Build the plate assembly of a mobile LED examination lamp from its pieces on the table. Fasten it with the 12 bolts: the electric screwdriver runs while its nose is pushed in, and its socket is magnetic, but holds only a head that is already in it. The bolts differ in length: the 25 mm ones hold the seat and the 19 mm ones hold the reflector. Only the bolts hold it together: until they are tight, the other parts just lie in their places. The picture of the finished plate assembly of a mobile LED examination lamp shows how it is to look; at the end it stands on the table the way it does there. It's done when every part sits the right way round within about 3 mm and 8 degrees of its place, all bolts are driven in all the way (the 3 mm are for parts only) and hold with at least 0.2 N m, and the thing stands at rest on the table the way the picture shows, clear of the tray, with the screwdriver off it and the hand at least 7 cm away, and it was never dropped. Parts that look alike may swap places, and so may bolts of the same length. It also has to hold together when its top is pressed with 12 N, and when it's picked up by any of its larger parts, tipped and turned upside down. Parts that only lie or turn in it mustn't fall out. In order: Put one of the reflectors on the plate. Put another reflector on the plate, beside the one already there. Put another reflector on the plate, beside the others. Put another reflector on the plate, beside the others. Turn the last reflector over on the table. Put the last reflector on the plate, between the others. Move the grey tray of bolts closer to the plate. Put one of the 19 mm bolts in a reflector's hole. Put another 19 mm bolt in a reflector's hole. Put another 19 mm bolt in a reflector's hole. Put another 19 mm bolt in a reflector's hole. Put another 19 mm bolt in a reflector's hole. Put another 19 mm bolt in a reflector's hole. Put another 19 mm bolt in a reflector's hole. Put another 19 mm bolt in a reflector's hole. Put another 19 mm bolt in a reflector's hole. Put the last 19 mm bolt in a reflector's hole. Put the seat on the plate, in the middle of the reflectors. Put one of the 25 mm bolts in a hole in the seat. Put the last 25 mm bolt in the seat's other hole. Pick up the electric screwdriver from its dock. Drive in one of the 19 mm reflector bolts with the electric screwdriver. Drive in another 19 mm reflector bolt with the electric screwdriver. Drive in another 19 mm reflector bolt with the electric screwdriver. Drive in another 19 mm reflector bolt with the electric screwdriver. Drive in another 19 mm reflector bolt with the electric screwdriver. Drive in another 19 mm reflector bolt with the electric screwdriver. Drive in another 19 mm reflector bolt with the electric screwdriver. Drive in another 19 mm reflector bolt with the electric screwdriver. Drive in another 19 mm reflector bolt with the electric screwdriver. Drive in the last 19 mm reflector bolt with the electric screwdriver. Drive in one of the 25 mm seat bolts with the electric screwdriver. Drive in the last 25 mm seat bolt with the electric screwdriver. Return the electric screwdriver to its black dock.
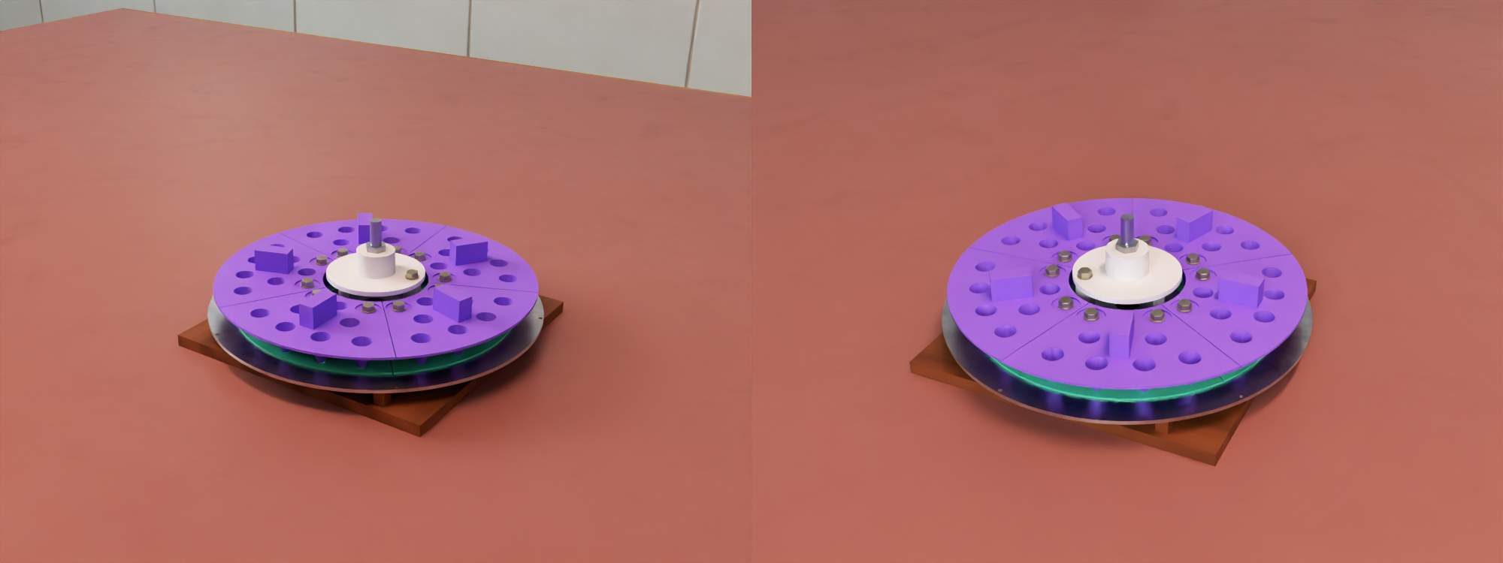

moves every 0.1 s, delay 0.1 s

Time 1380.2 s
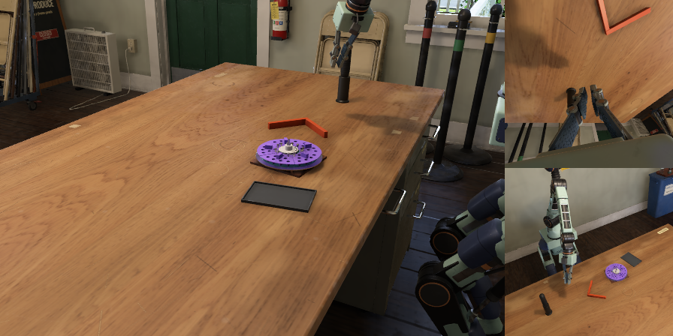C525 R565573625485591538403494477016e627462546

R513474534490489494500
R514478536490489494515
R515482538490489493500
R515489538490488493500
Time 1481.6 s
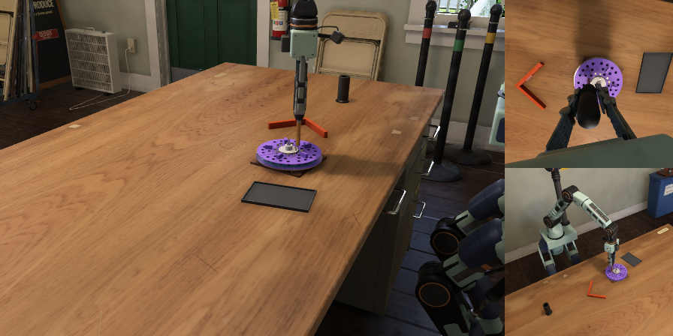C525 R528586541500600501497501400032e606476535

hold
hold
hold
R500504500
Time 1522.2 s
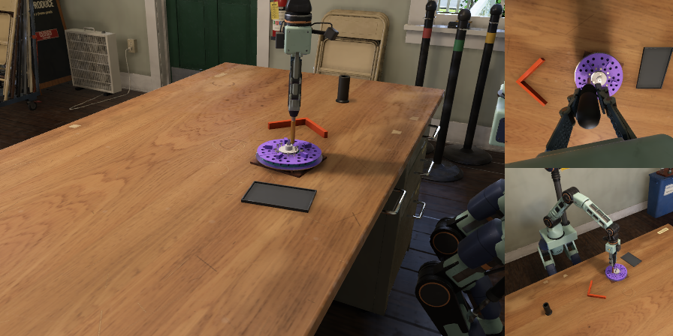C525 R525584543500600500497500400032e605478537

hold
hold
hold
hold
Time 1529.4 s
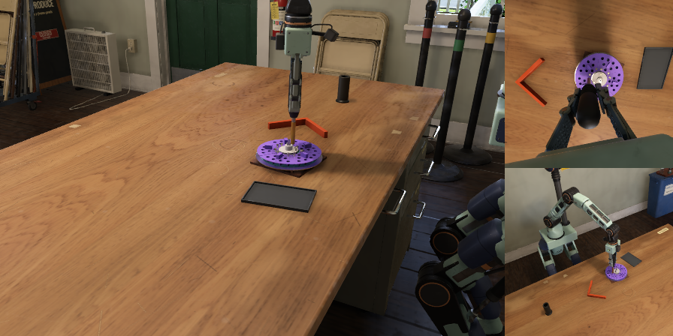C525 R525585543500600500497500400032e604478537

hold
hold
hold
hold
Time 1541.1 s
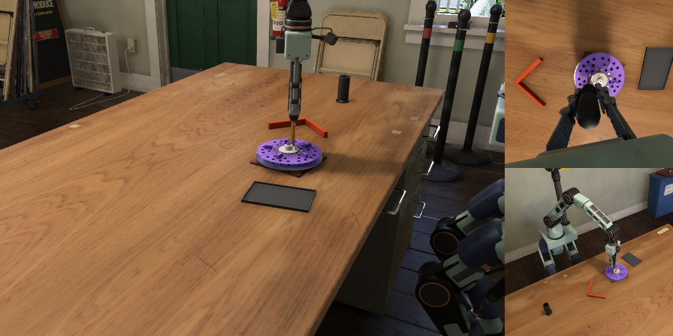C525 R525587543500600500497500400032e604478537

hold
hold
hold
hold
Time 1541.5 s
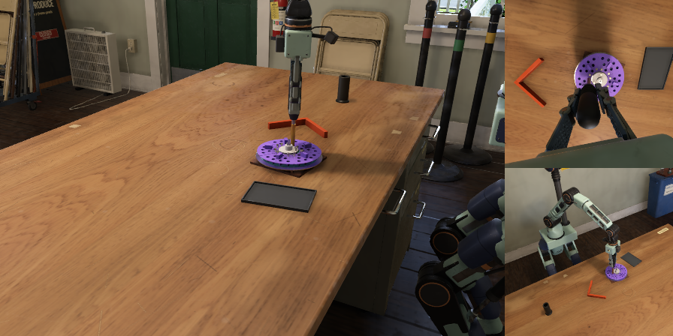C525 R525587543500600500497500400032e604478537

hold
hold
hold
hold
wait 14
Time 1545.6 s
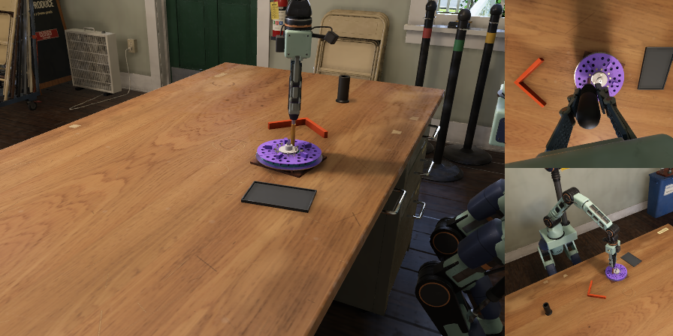C525 R525587543500600500497500400032e604478537

hold
hold
hold
hold
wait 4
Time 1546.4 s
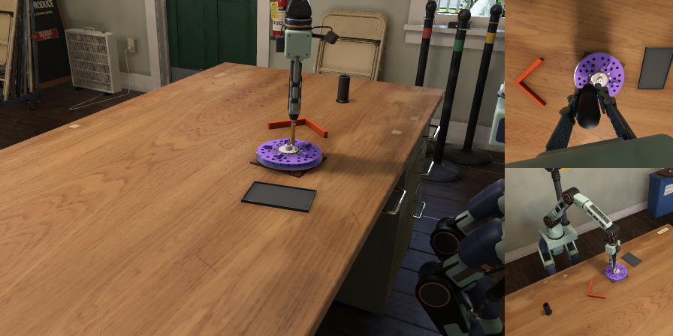C525 R525587543500600500497500400032e604478537

hold
hold
hold
hold
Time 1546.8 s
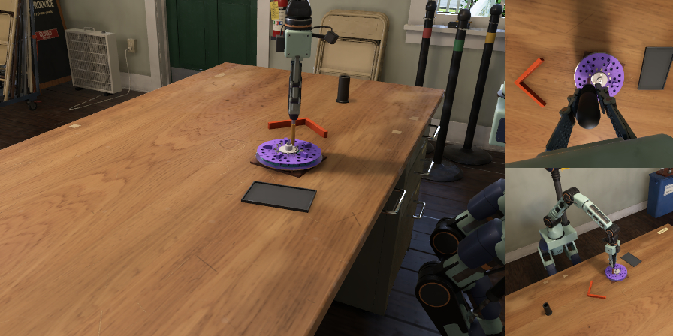C525 R525587543500600500497500400032e604478537

hold
hold
hold
hold
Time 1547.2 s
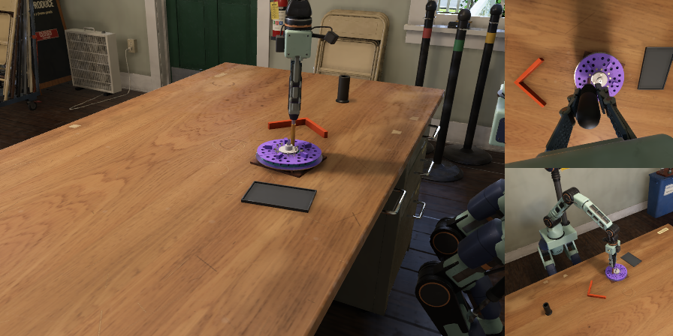C525 R525587543500600500497500400032e604478537

hold
hold
hold
hold
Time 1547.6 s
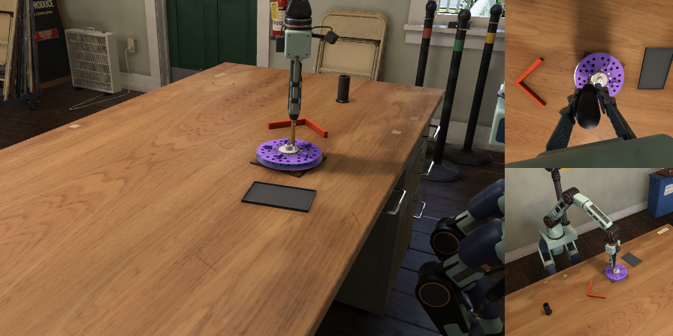C525 R525587543500600500497500400032e604478537

hold
hold
hold
hold
hold
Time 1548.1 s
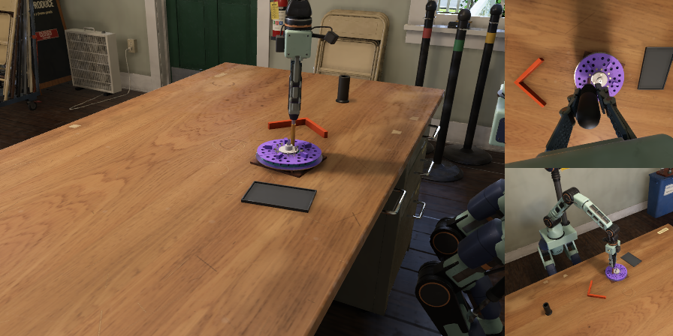C525 R525587543500600500497500400032e604478537

hold
hold
hold
hold
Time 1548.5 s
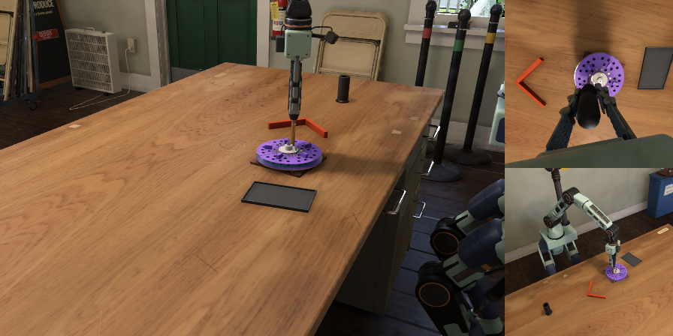C525 R525587543500600500497500400032e604478537

hold
hold
hold
hold
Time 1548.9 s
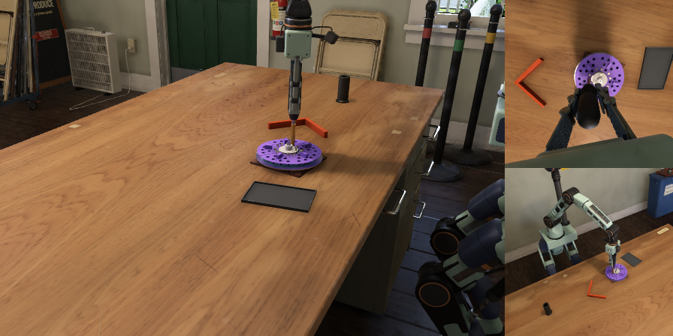C525 R525587543500600500497500400032e604478537

hold
hold
hold
hold
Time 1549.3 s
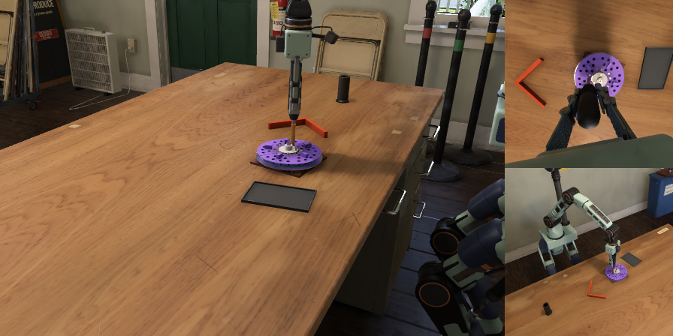C525 R525587543500600500497500400032e604478537

hold
hold
hold
hold
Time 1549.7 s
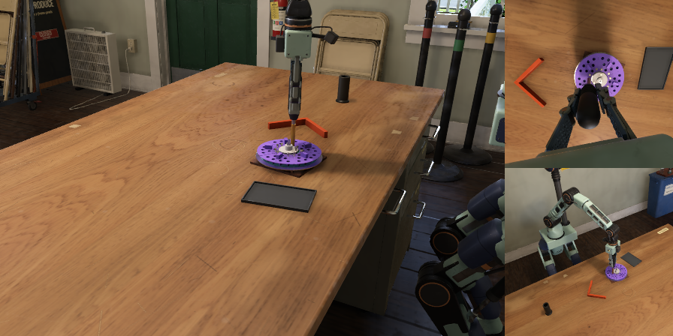C525 R525587543500600500497500400032e604478537

hold
hold
hold
hold
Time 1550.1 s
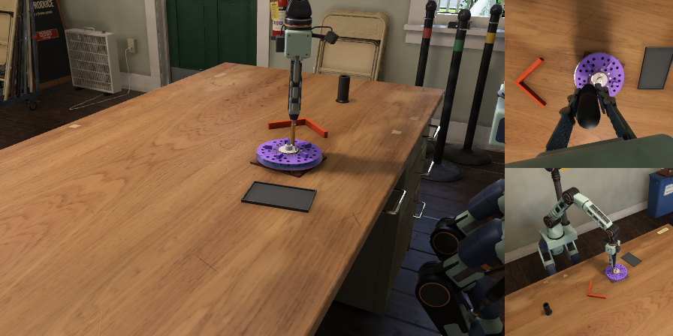C525 R525587543500600500497500400032e604478537

hold
hold
hold
hold
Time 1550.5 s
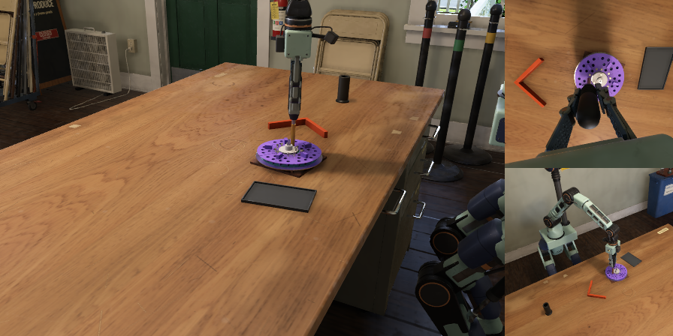C525 R525587543500600500497500400032e604478537

hold
hold
hold
hold
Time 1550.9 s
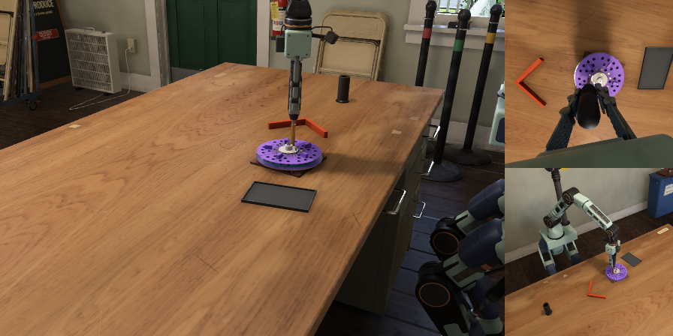C525 R525587543500600500497500400032e604478537

hold
hold
hold
hold
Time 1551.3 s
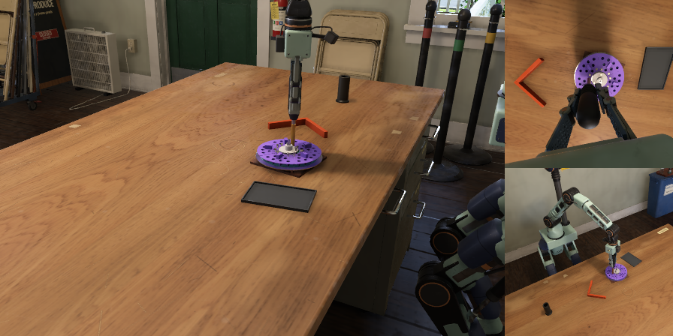C525 R525587543500600500497500400032e604478537

hold
R500500501
R499500504496500499500
R497500509491500497500
R496502514487500495500
R495503516485500495500
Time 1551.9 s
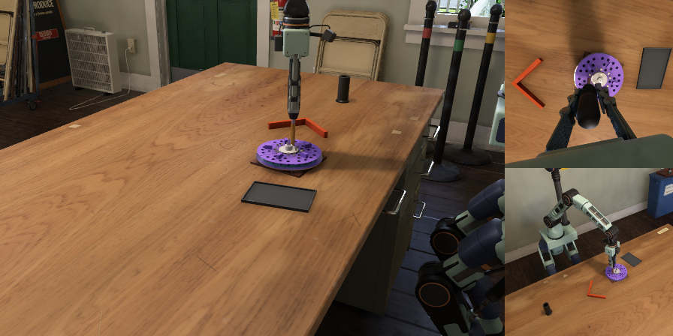C525 R524587546503600491497491400032e601482544

R495505517484500495500
R495506516485500496500
R496506514488500497500
R497506510491500498500
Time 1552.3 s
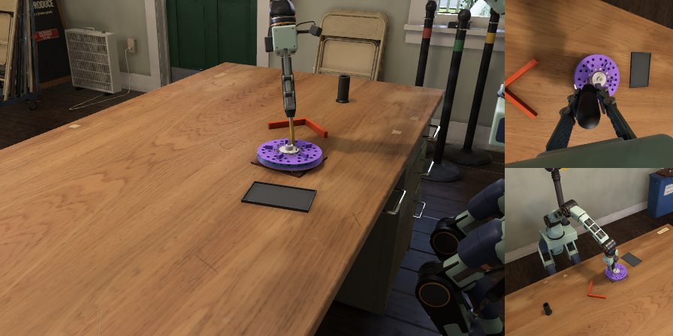C525 R522588553512593464495464407032e594495558

R498504506496500499500
R499501501
R499498500
R499494500
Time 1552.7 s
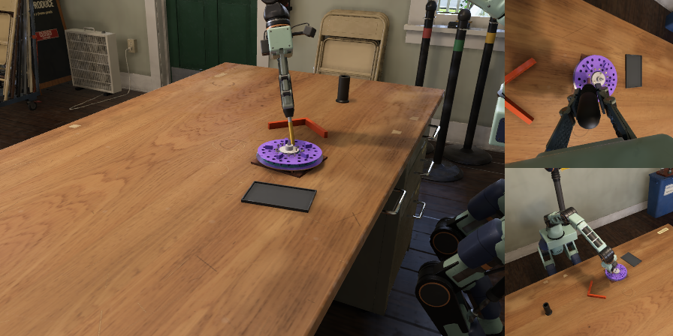C525 R522589554513591460494460408032e593498561

R501488495506500502500
R503484488513500504500
R501485483517500505500
R497491483517500505500
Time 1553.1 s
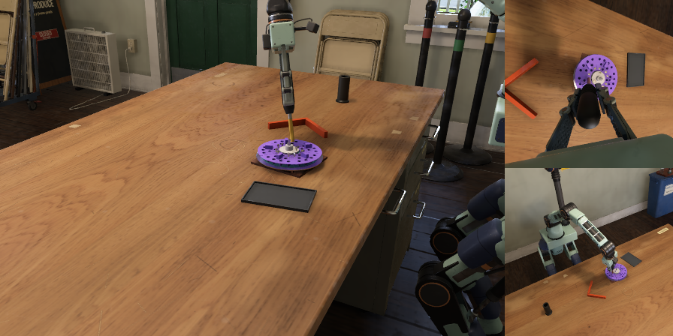C525 R522584551509596472496472404032e598487552

R492495484516500505500
R489496485515500504500
R487497487512500504500
R488498491508500503500
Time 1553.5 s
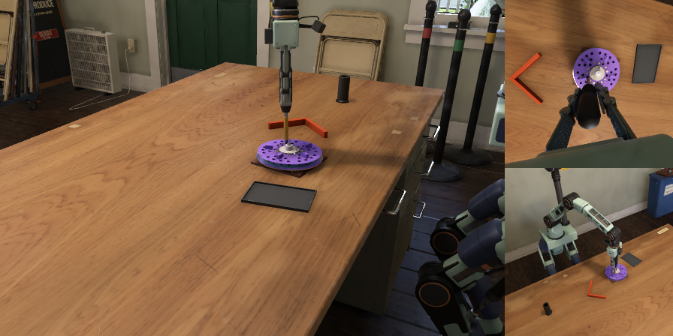C525 R518582544502600495497495400032e599483539

R493499497504500501500
R496501499
hold
R500500500
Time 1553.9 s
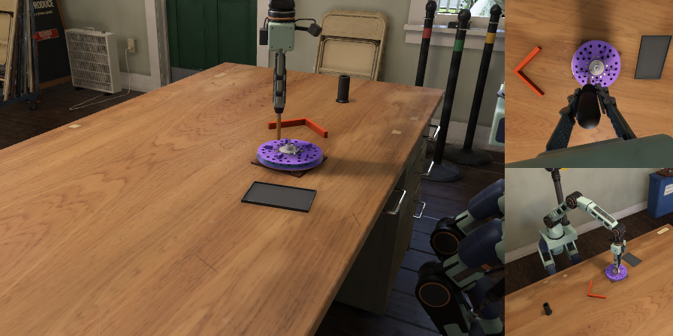C525 R515583543501600501497501400032e598484537

R500499500500500501500
hold
hold
hold
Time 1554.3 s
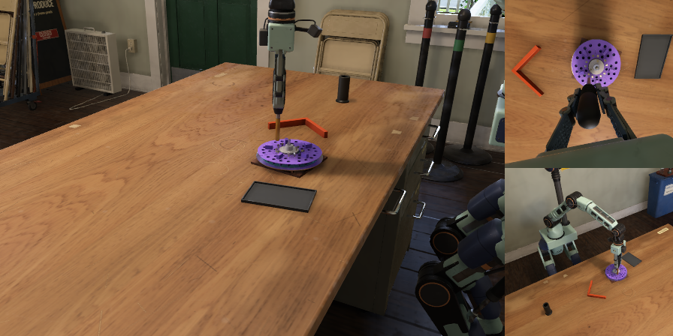C525 R515583543500600501497501400032e598484537

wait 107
R502499500
R503499499
R505499499
R507499498
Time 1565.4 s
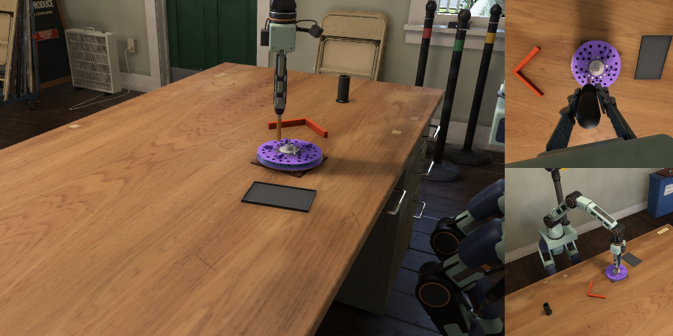C525 R516583543500600501497501400032e599483537

R507499498
R504499498
R503501499
hold
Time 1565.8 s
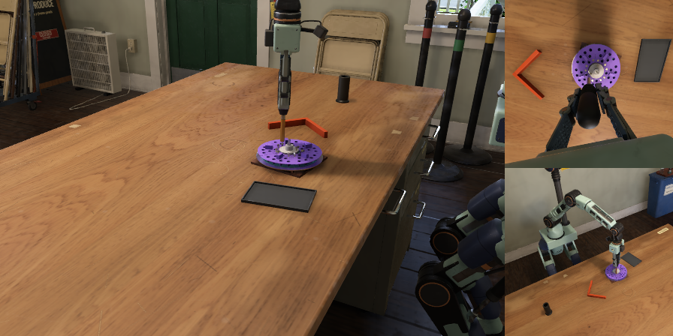C525 R519584542500600501497501400032e601481536

R500500500
R500500500
R500501500
hold
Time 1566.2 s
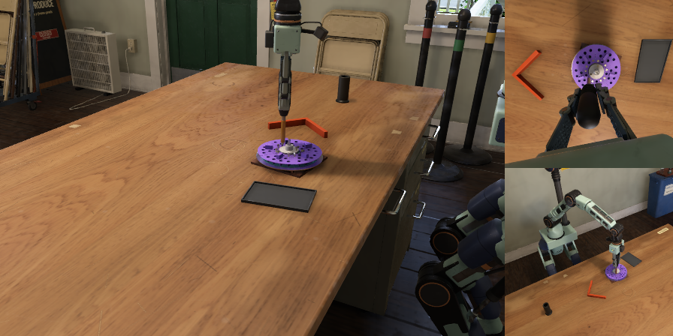C525 R519584542500600501497501400032e601482536

R500500500
R500500500
hold
R500500500
R500500500
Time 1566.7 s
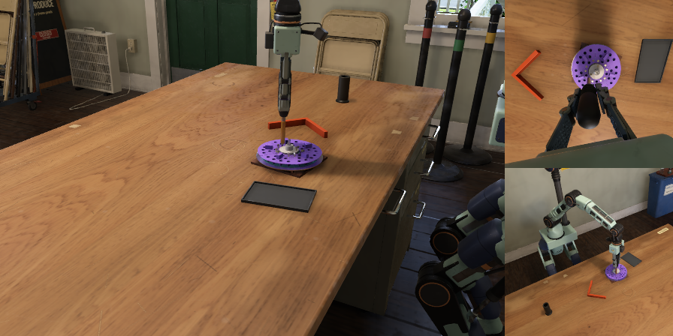C525 R519584542500600501497501400032e600482536

R500500500
R500500500
R500501500
hold
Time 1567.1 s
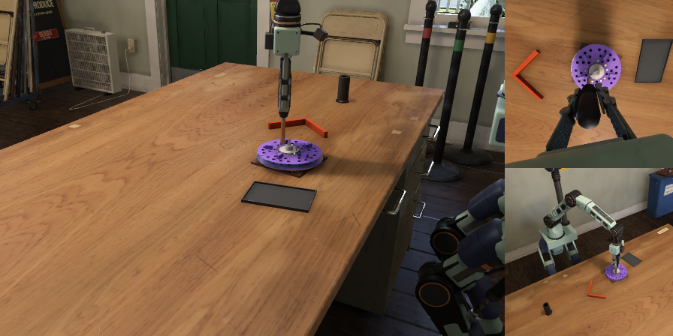C525 R518585542500600501497501400032e600482536

hold
hold
hold
hold
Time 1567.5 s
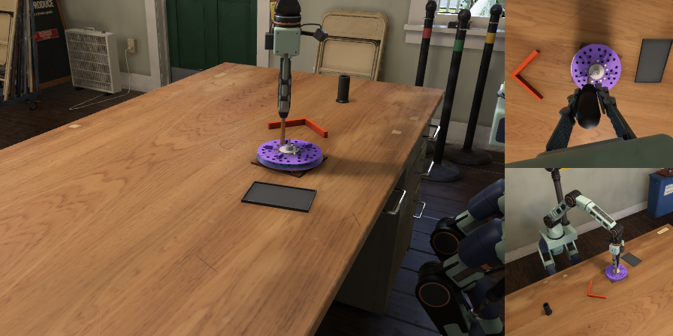C525 R518585542500600501497501400032e600482537

hold
hold
hold
hold
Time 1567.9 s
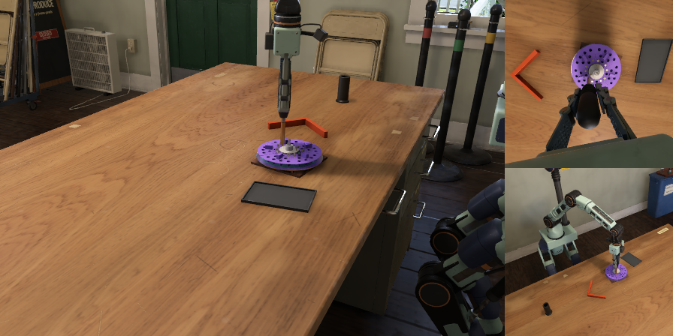C525 R518585542500600501497501400032e600482537

hold
hold
hold
hold
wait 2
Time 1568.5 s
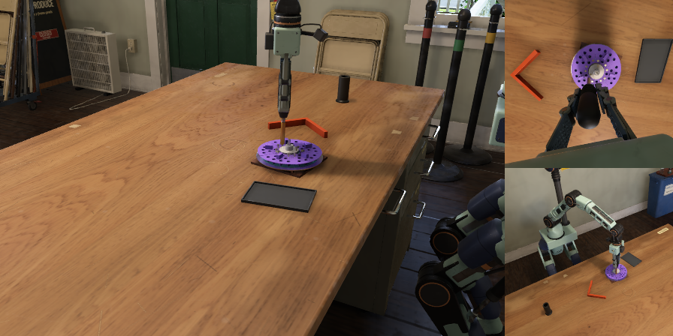C525 R518585542499600501497501400032e600482537

hold
hold
hold
hold
hold
